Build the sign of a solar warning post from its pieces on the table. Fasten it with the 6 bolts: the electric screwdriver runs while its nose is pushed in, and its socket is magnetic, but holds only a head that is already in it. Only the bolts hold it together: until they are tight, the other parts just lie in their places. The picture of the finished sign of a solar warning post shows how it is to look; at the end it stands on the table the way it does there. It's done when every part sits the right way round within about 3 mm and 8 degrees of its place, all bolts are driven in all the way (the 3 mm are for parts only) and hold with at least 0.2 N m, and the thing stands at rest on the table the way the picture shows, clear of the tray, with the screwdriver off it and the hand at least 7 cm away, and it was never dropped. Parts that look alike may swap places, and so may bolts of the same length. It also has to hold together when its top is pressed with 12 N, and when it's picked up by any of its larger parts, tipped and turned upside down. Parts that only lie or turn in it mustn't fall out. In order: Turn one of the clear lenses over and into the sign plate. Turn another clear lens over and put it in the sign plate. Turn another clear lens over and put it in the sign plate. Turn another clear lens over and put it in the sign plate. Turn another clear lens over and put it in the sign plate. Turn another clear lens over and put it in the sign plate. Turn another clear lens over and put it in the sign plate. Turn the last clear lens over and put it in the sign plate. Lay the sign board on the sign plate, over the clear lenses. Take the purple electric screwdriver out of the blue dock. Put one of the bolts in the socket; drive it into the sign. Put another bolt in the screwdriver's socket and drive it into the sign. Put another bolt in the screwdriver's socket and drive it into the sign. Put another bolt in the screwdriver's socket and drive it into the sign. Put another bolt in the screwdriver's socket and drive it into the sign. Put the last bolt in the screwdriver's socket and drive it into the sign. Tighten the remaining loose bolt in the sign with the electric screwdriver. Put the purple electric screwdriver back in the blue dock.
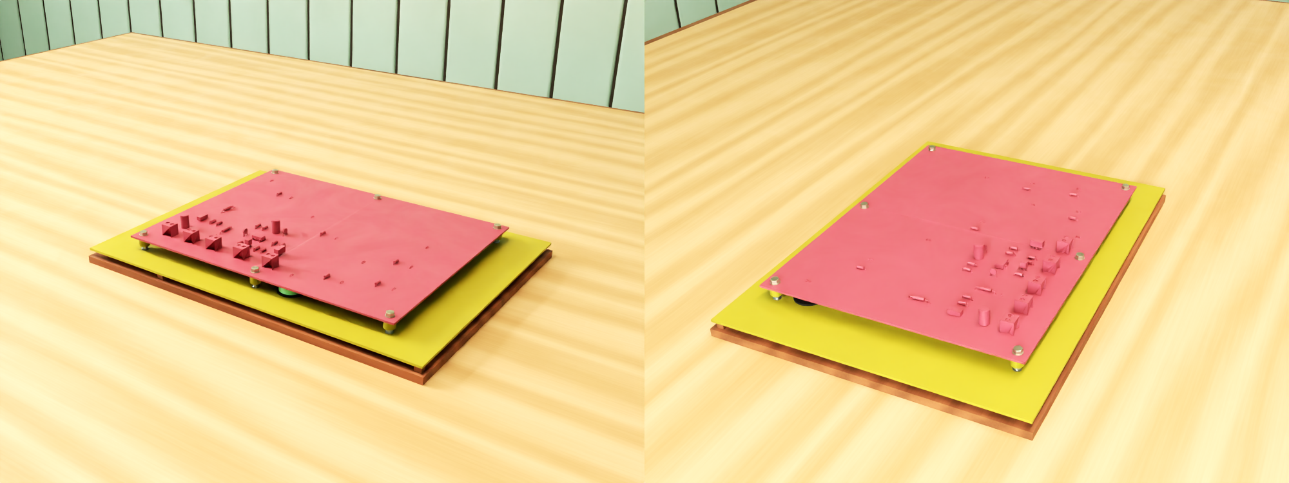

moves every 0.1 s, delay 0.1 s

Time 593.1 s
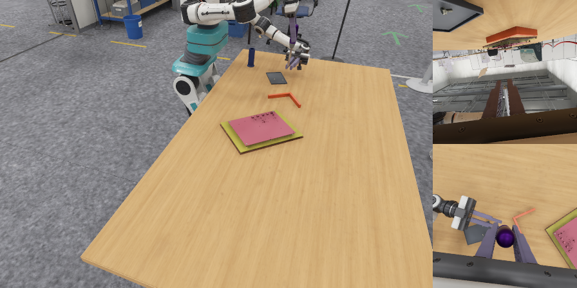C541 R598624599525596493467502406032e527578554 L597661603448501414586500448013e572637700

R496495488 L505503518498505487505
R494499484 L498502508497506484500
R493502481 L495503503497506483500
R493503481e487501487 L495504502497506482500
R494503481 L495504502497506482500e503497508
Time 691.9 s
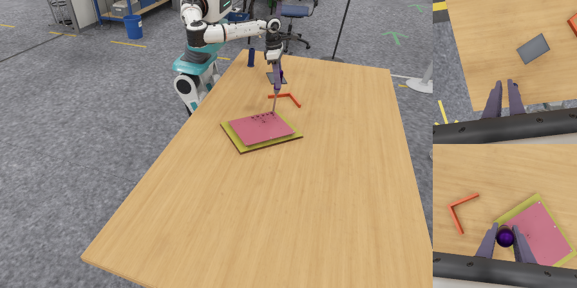C541 R572653533526596493467502406032e480593526 L587627676501600501467501406014e581584746

R500502501
R500502500
R500502500
R500503500
R499504500
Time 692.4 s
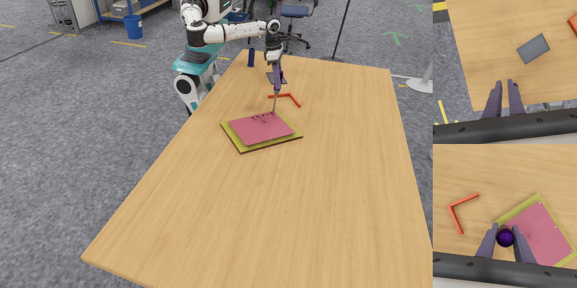C541 R572654533526596493467502406032e480594526 L587627676501600501467501406014e581584746

hold
hold
R500504500
hold
R500505500
hold
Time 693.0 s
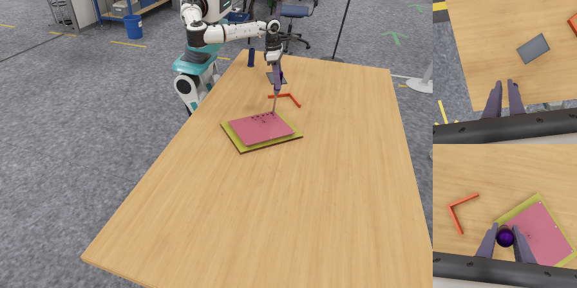C541 R572654533526596493467502406032e480594526 L587627677501600501467501406014e581584746

R500506500
R500507500
R499507500
R499507500
R499507500
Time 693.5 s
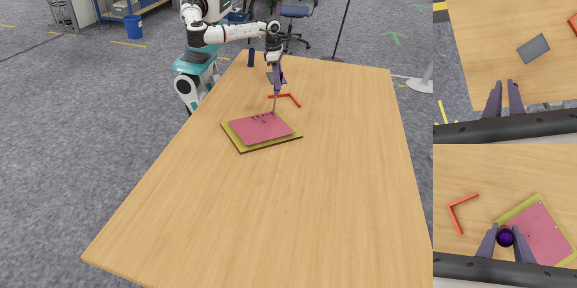C541 R572655533526596493467502406032e480594526 L587627677501600501467501406014e581584746

R500507500
hold
hold
hold
hold
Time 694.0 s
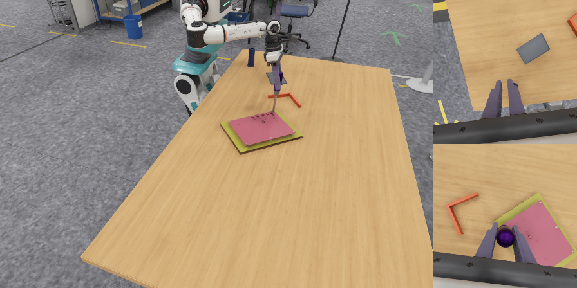C541 R572655533526596493467502406032e480594526 L587627677501600501467501406014e581584746

hold
hold
hold
hold
hold
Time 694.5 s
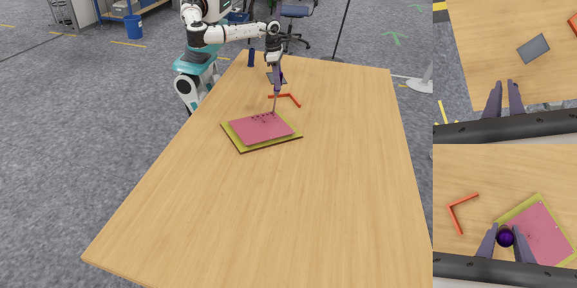C541 R572655533526596493467502406032e480594526 L587627677501600501467501406014e581584746

hold
hold
hold
hold
hold
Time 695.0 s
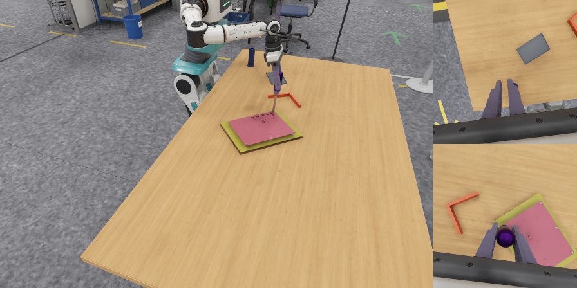C541 R572655533526596493468502405032e480594526 L587627677501600501467501406014e581584746

hold
hold
hold
hold
hold
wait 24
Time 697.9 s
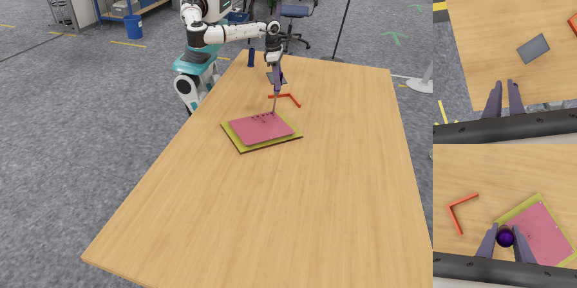C541 R572655533526596493467502406032e480594526 L587627677501600501467501406014e581584746

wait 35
R499505500
R499503500 L502500502
R499500500 L503500506e496496507
R499497500e500498500 L503501509
R499493500 L504500510
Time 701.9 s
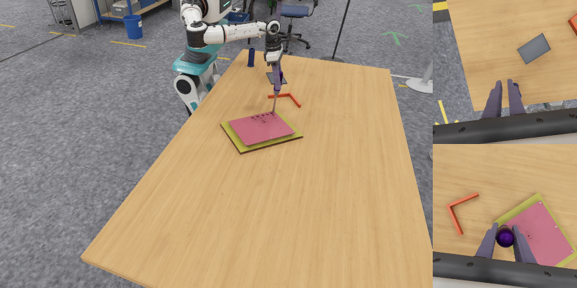C541 R572655533526596493467502406032e480594526 L588628678501600501467501406014e580583749

R499483501 L504500513e492492513
R499472505500499500500 L505500516e490490516
R499471520500496500500 L506499518
R498475535500493500500 L507501519
R496484545500491501500 L507501519
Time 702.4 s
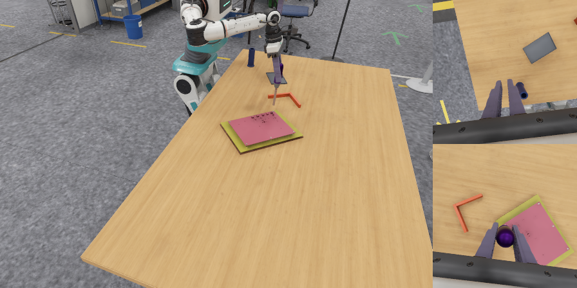C541 R571644539526596494471502404032e482591526 L591627686501600501467501406014e575581757

R495489550500490500500e511494502 L507500519
R495492551500490500500 L506500519
R495493551501489500500 L505500519
R496492551501489500500 L506500519
R495491551501490500500 L507500519
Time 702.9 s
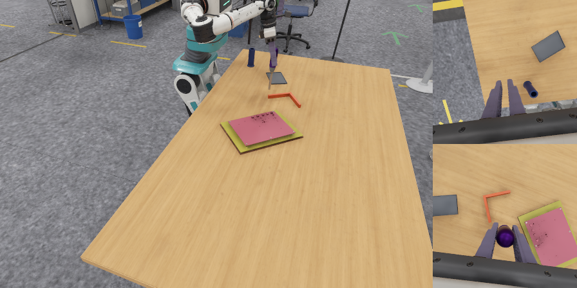C541 R569638567527596499491502400032e490589528 L595627697501600501467501406014e570582765

R495492551500490500500e526492509 L507500518
R496492551500489500500 L507500518
R496491551501489500500 L507500519
R496491551501490501500 L506501519
R495491551500490500500e533490520 L506500518
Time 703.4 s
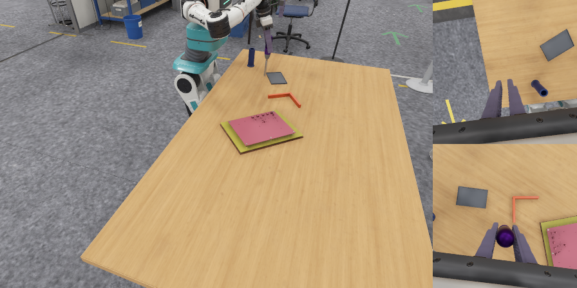C541 R566634593527596504509502400032e503586533 L598627707501600501467501406014e566582769

R495492551500489500500 L507500519
R495491551501489500500 L507500519
R496490551501490500500 L507500518
R495492551500490500500 L506500518
R495492552501490500500e528488534 L506500519
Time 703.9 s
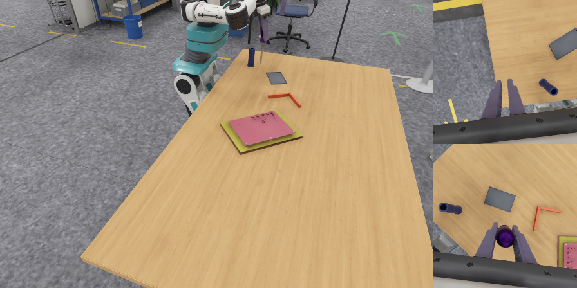C541 R563630622525596509528502404032e522581547 L602628717501600501467501406014e562585774

R495491552501489499500 L506500519
R495491550501489499500 L507499519
R495492550501490500500 L507500519
R495493551500490500500 L506501518
R495492551500489500500 L506500517
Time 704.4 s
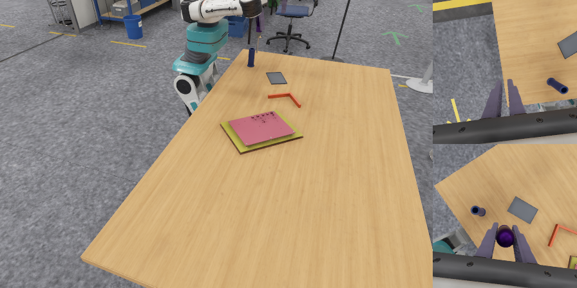C541 R560625654522596514549502413032e539574573 L606628728501600501467501406014e557586778

R495492551501489499500 L505500515
R495494550501490499500 L504500512
R495498546501491500500 L503500510
R497507530501494500500 L503500507
R499515513 L502500504
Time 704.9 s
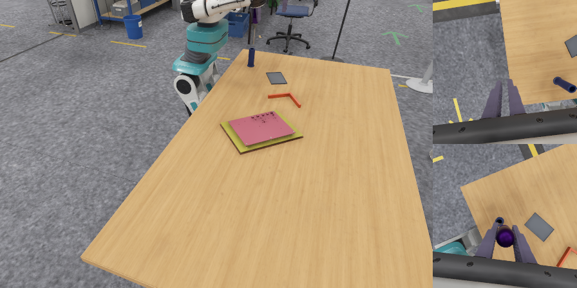C541 R557623679519596518563502423032e543572593 L608628735501600501467501406014e555587779

R500511503501499500500 L501499502
hold
R500500499 L500500500
hold
hold
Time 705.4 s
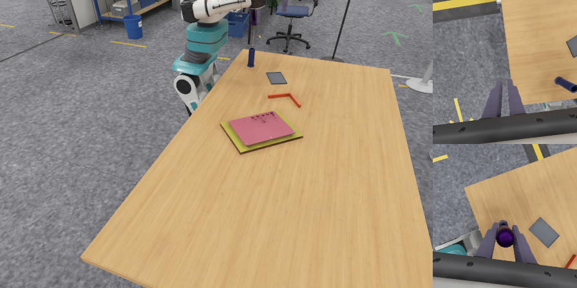C541 R557627682519596519565502424032e544574595 L609628737501600501467501406014e555587779

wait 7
R500501500
R500507499
R500515499
R500521499e501507498
R500526500 Le499496501
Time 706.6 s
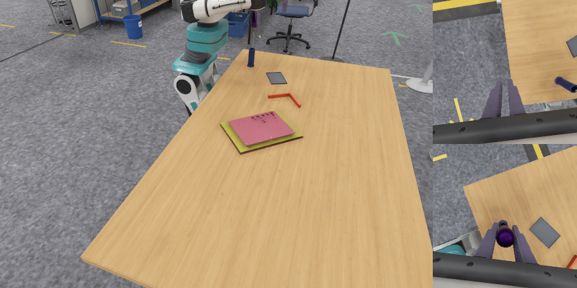C541 R557631682519596519565502424032e545576594 L609628736501600501467501406014e555587779

R500532500
R499536500
R499536500
R500532500
R500524500
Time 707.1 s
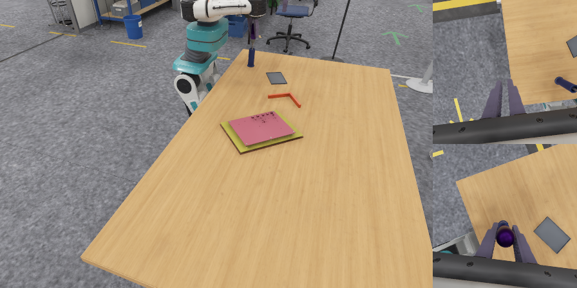C541 R557651682519596519565502424032e546586594 L609628736501600501467501406014e555586779

R500516500
R500511500
R500507499
R500503500
hold
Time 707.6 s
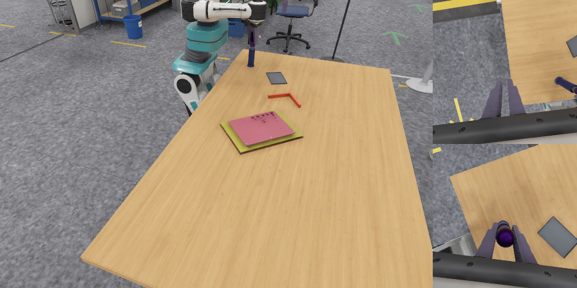C541 R557659682519596519565502424032e546589594 L609628736501600501467501406014e555586779

hold
R500499500500500499500
hold
hold
hold
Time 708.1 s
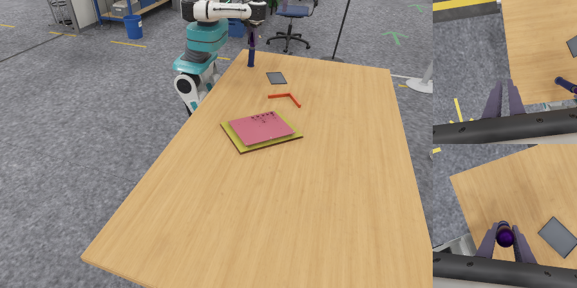C541 R557659682519596519565502424032e546589594 L609628736501600501467501406014e555586779

R500500500500500500528
hold
hold
hold
hold
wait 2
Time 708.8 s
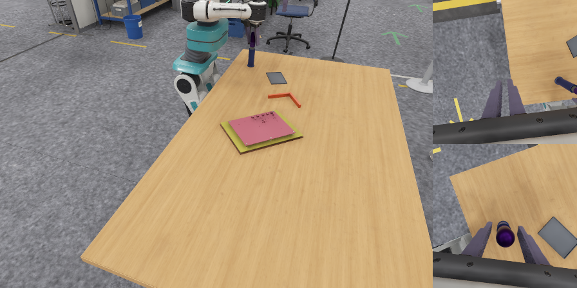C541 R557659682520596519565502424060e546589594 L609628736501600501467501406014e555586779

hold
R500496499
R500487499
R500477500
R500467499
R500462500
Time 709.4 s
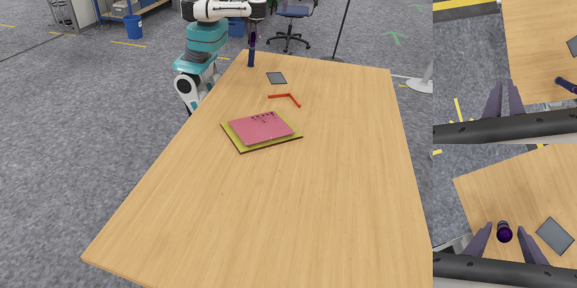C541 R557649682520596519565502424060e546585593 L609628736501600501467501406014e555586779

R500461500
R500466500
R500475500
R500485500
R501494500
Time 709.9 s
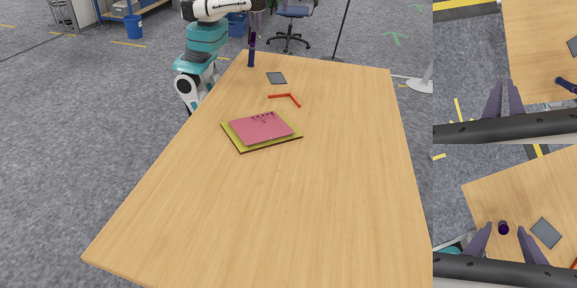C541 R557634682519596519565502424060e545578594 L609628736501600501467501406014e555586779

hold
R500500500
hold
hold
hold
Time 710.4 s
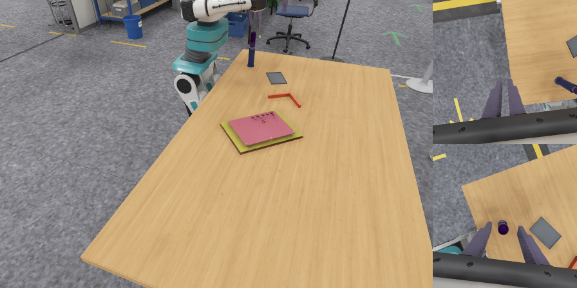C541 R557633682520596519565502424060e545577594 L609628736501600501467501406014e555586779

hold
hold
hold
hold
hold
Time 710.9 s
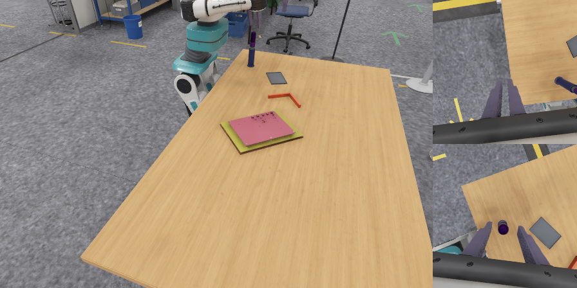C541 R557633682520596519565502424060e545577594 L609628736501600501467501406014e555586779

done
